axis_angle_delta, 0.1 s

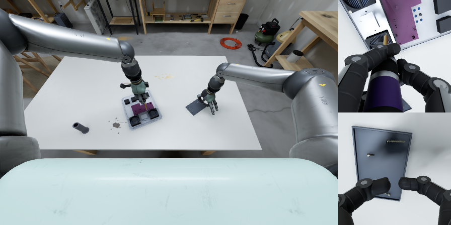R 590 -250 61, 7 5 -100, -68 -73 -8, 9, tips 0 -14 129, 23 102 129, 0 12 130, -23 102 129. L 554 157 186, 6 -4 -100, 100 -1 6, 24, tips 0 9 144, 23 -2 147, 0 -33 146, -23 10 140. Base. Head 0 60. Camera 123 0 748, 49 0 -87, 0 -100 0

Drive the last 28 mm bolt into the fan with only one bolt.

right position: 1.0 -0.6 -0.2; rotation: -0.16 -0.06 0.98 18.3; gripper: 0.9; thumb: 0.0 0.0 0.0; index: 0.0 0.0 0.0; middle: 0.0 0.0 0.0; ring: 0.0 0.0 0.0
left position: 0.0 0.0 0.1; gripper: 0.9; thumb: 0.0 -1.8 -0.9; index: 0.0 0.1 -0.1; middle: 0.0 2.7 -0.9; ring: 0.0 0.1 0.0
base: 0.0 0.0 0.0
